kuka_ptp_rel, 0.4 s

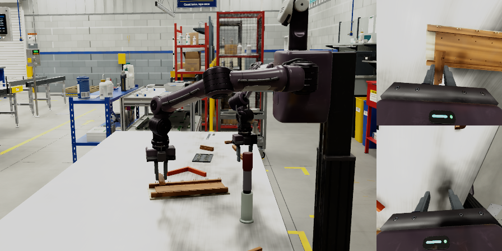R joints 82 76 -120 137 -63 -29 37, 241 -258 815, 0 0 -100, -95 -30 0, 46. L joints 90 21 -113 66 -65 11 63, 584 137 846, 1 -7 -100, -96 -26 1, 21. Torso joints 735. Base. Camera 344 1623 1336, 9 -98 -19, -100 -9 -1

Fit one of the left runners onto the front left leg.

R: PTP_REL {A1 -0.01, A2 -0.05, A3 0.00, A4 0.06, A5 -0.03, A6 -0.06, A7 0.11}
L: PTP_REL {A1 -3.57, A2 -8.67, A3 -0.21, A4 -10.74, A5 1.40, A6 1.73, A7 -0.81}
L: GRIP(0.5)
